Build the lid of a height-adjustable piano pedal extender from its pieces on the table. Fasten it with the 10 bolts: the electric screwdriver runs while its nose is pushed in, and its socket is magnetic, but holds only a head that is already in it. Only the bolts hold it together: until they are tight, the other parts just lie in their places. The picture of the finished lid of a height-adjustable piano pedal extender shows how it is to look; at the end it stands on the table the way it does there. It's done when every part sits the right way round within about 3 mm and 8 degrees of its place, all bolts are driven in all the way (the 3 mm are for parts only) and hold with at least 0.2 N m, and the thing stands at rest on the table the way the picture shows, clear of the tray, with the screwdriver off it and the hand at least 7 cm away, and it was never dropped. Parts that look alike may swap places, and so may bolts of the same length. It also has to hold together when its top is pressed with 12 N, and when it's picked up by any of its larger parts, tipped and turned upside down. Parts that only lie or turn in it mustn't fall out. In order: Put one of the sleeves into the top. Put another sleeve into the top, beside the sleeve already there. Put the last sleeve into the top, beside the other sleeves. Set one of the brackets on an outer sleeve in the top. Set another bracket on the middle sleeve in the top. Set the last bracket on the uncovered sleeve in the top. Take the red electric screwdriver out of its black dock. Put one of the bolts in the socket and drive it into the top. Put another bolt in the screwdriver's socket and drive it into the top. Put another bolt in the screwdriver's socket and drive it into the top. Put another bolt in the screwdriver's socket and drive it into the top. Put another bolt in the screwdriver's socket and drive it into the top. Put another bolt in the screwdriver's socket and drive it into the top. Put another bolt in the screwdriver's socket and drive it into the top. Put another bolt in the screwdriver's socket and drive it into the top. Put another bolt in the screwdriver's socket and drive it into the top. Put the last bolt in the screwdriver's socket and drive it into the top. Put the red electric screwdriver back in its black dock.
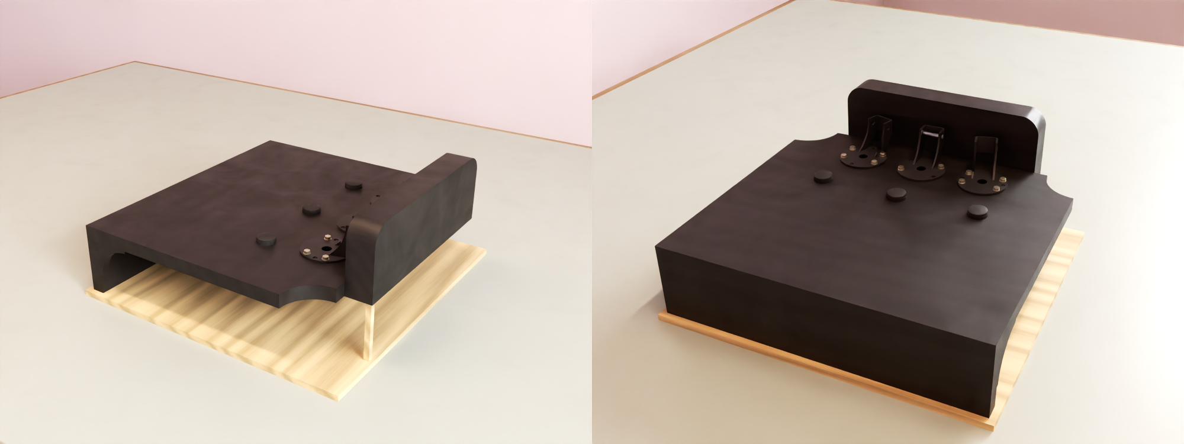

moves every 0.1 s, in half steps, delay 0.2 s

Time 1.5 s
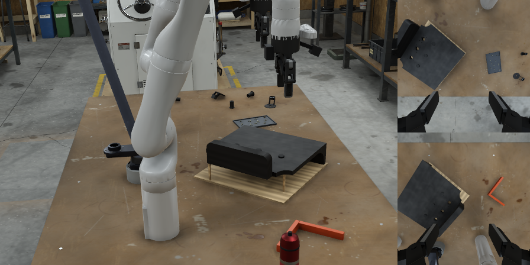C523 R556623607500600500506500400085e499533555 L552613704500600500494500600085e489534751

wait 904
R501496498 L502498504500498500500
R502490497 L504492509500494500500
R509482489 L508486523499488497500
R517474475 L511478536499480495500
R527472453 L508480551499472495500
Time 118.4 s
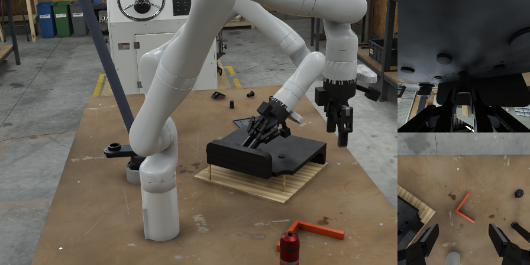C523 R581638558500600500506500400085e508542534 L535675637434566463549500413022e536571697

L499506502
L497506501
L500506500501500498500
hold
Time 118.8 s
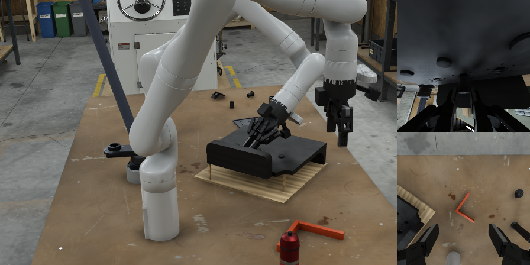C523 R581638558500600500506500400085e508542534 L536676637434566463549500413022e537572697

L500502500
L499502502
L499504502
L499502497
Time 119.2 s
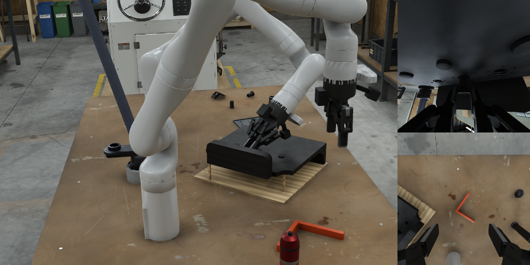C523 R581638558500600500506500400085e508542534 L536677637435566463549500413022e537572697

hold
L501500498
L502502501
L503504502
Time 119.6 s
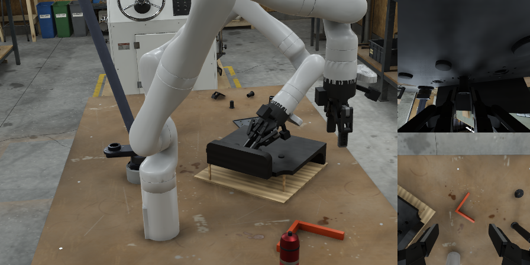C523 R581638558500600500506500400085e508542534 L535677637435566463549500413022e537572696

hold
hold
L500502500
hold
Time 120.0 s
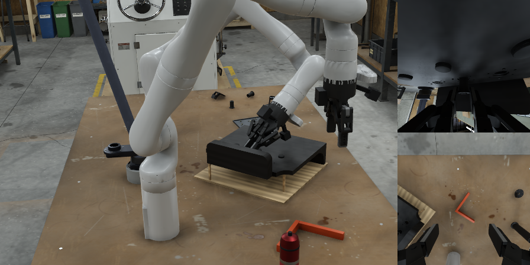C523 R581638558500600500506500400085e508542534 L536678637435566463549499413022e537573696

L500504500
L500506500
L500508500
L500508500
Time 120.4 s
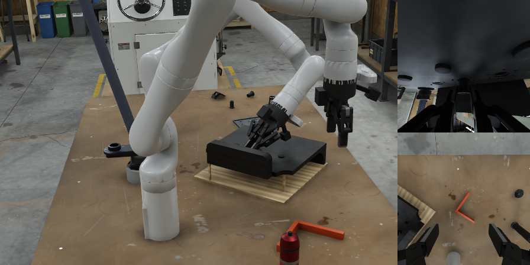C523 R581638558500600500506500400085e508542534 L536678637435566463549500413022e537573696

L500508500
L500510500
L502508501
L501506503
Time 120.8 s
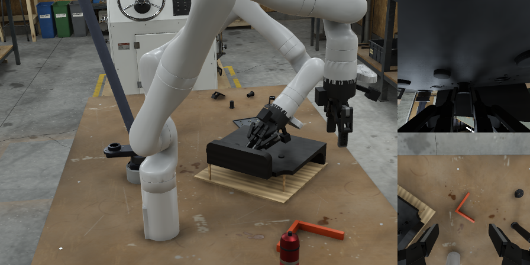C523 R581638558500600500506500400085e508542534 L536680637435566463549500413022e538574696

L501504503500500500515
L499504502500500500510
hold
hold
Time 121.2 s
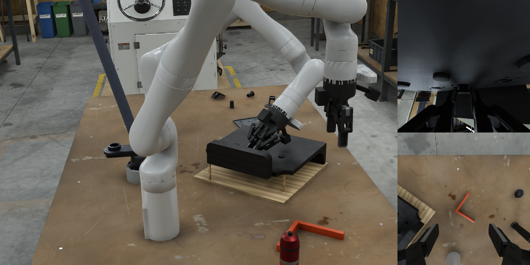C523 R581638558500600500506500400085e508542534 L536681637435566463549500413022e538574696

L499504502
hold
hold
hold
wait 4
